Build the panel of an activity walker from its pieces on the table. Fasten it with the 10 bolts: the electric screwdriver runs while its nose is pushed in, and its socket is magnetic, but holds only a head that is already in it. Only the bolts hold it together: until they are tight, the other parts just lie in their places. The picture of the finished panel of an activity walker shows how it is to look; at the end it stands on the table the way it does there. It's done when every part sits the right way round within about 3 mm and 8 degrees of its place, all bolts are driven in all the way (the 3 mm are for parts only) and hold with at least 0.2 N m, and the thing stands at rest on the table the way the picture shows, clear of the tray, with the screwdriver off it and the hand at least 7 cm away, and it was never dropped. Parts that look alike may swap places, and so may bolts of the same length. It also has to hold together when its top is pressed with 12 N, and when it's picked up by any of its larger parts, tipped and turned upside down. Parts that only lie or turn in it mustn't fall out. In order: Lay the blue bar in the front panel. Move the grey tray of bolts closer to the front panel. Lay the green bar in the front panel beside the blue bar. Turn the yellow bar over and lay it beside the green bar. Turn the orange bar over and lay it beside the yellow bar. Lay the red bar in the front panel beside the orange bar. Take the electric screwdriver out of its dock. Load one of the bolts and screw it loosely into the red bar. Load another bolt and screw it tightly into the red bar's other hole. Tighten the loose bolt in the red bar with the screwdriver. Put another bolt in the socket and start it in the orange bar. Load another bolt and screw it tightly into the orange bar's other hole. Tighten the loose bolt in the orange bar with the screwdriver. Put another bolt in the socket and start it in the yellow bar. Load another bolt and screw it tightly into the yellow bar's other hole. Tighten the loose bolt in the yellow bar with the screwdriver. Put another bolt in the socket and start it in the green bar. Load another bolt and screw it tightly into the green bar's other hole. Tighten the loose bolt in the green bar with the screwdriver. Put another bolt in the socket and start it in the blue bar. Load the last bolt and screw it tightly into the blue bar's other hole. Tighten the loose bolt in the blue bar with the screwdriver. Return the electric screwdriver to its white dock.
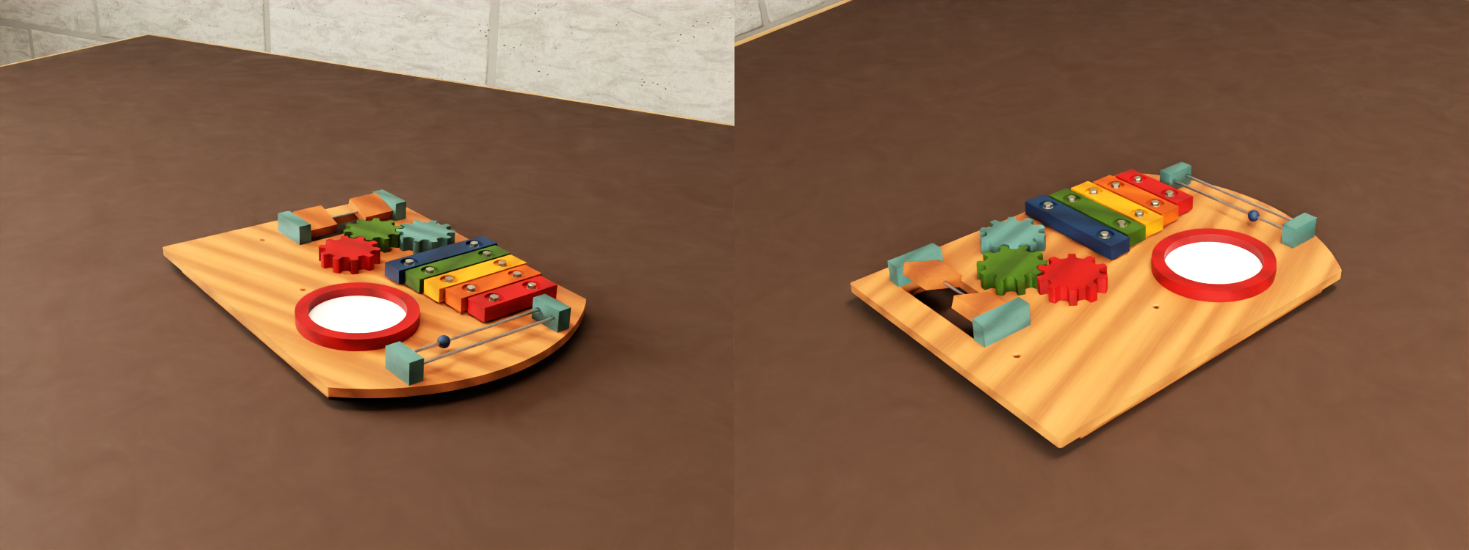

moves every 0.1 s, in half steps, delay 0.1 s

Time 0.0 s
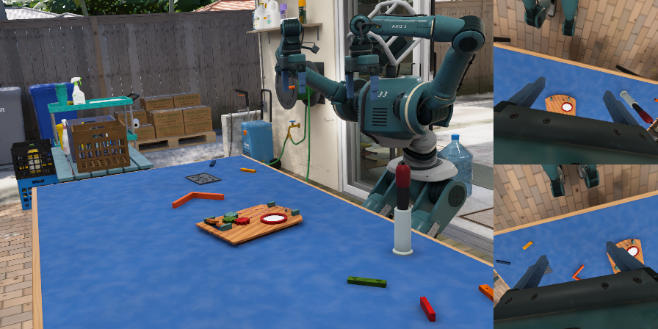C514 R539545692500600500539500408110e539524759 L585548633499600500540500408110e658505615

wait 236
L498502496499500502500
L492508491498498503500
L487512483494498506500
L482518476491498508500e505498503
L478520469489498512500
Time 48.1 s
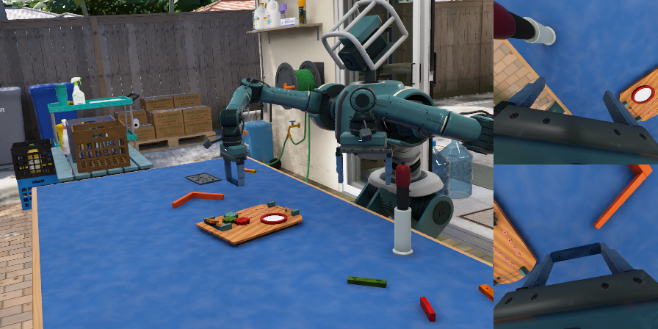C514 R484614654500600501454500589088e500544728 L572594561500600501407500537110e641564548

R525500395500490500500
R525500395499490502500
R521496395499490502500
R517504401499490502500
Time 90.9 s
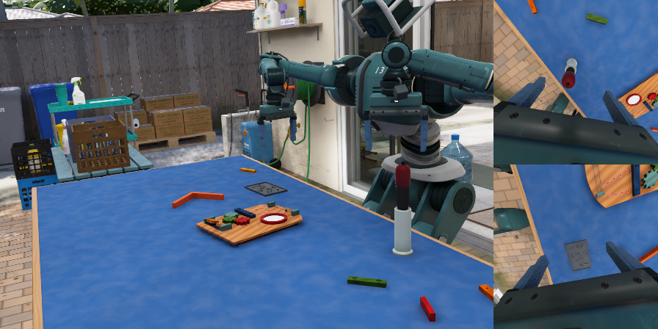C514 R522583660500600500414500450110e521521735 L584568533500600501407500537110e653537520

L464572454
L461580448
L459582447
L459582447
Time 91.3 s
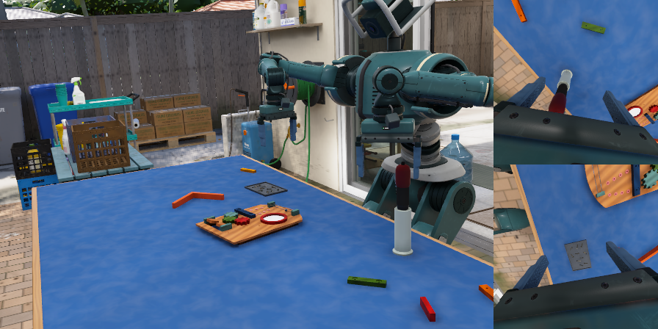C514 R522583660500600500414500450110e521521735 L577582523501600501407500537110e650539519

L461582443
L462582442
L462582442
L463580444
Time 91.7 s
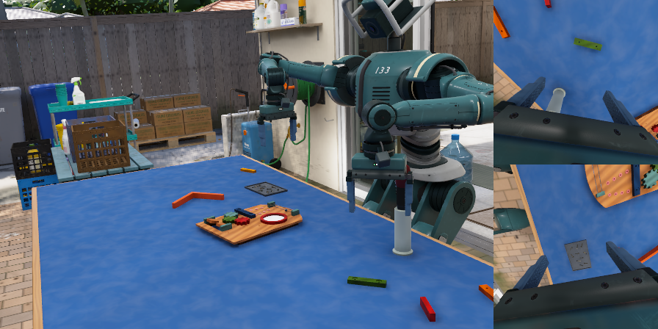C514 R522583660500600500414500450110e521521735 L569600511501600501407500537110e644543518

L464576450
L467572456
L474560465
L480546475497498501500e471510502
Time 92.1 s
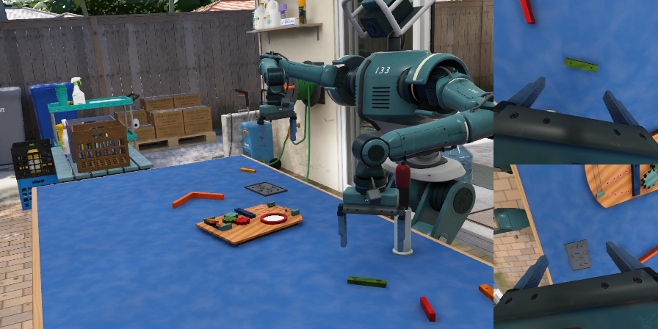C514 R522583660500600500414500450110e521521735 L562615501501600501407500538110e634549518

L489526487
hold
hold
hold
hold
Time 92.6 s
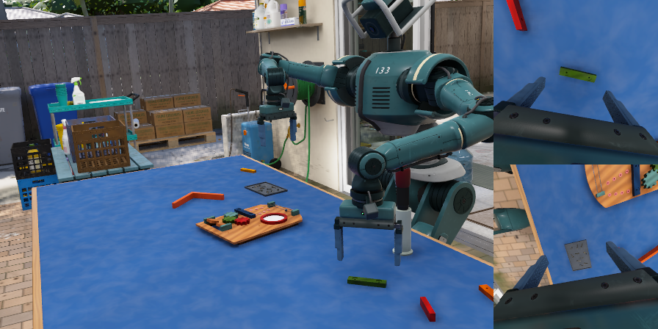C514 R522583660500600500414500450110e521521735 L560620499501600500407501537110e630550518

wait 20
L500500500500500500494
L498510496
L494524490500502500490
L495538488
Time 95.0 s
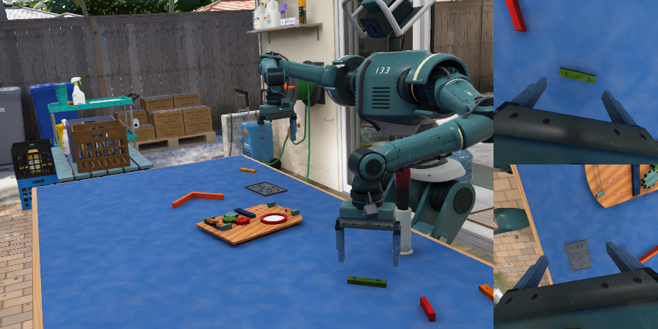C514 R522583660500600500414500450110e521521735 L560621498501600500407501537100e630550518

L496542491
L497540494
L496530495
L498518499
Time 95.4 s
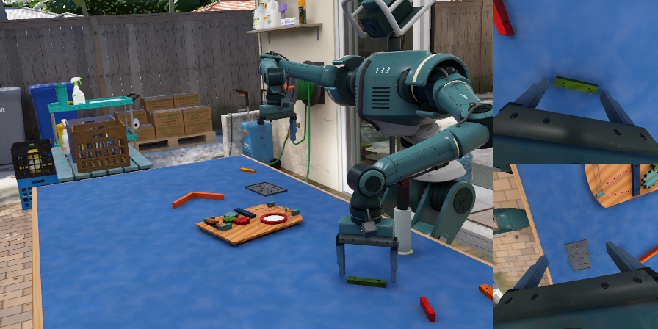C514 R522583660500600500414500450110e521521735 L559629496501600500407501537098e627553519

hold
hold
hold
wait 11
L500500500502500501492
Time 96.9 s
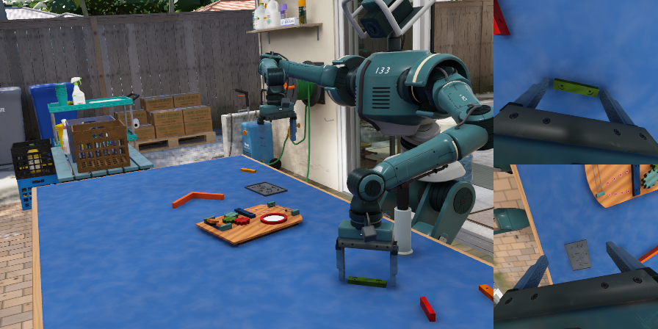C514 R522583660500600500414500450110e521521735 L559630497501600500407501537098e626554519

L500502500
L499504497
hold
hold
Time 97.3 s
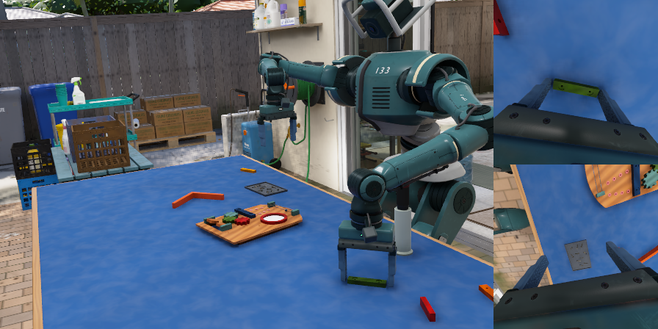C514 R522583660500600500414500450110e521521735 L558631496500600501407500537090e626555519

L500500500500500500480
hold
hold
hold
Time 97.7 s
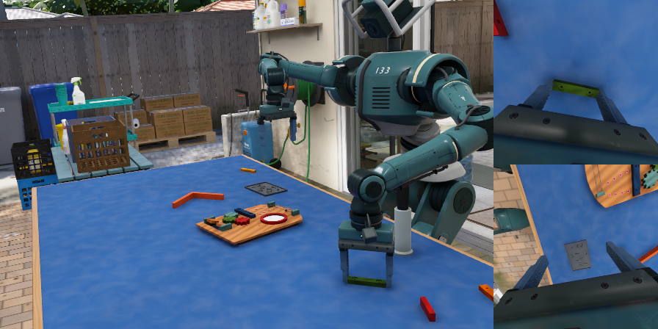C514 R522583660500600500414500450110e521521735 L558631496500600501407500537081e626555519

L500498500
L499484502500502500500
L496462502500504500500
L493442508500506500500
L492430518500508500500
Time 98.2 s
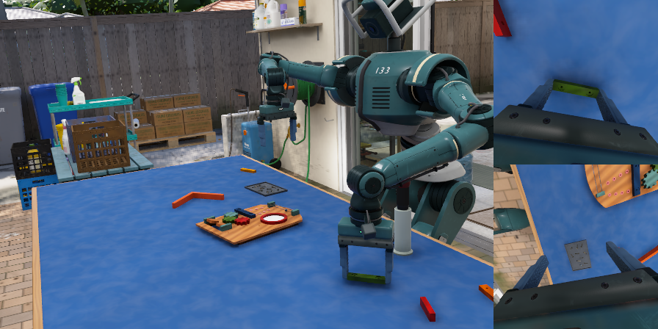C514 R522583660500600500414500450110e521521735 L558627496500600501408500539081e627553519

L483436539500510500500
L471452559500512500500
L459474580500514500500
L452490588500512500500
